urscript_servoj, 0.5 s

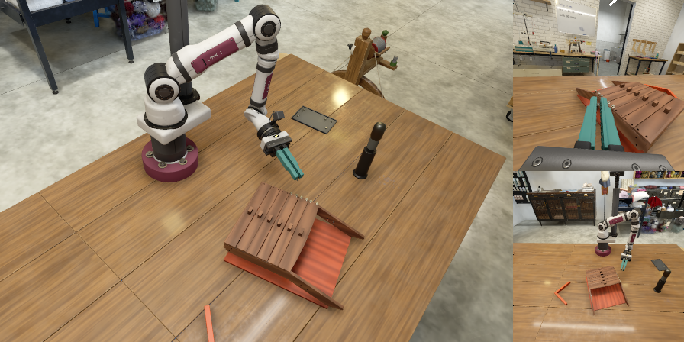R joints -59 56 130 -132 97 -24, 364 151 109, 93 -33 -18, -33 -94 1, 6. Camera 682 -484 829, -41 56 -72, 75 65 8
servoj([-1.0295, 0.9761, 2.2613, -2.3030, 1.6962, -0.4266])
rq_move(236)

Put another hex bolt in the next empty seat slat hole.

servoj([-0.9832, 0.9815, 2.3175, -2.3697, 1.7241, -0.3799])
rq_move(254)
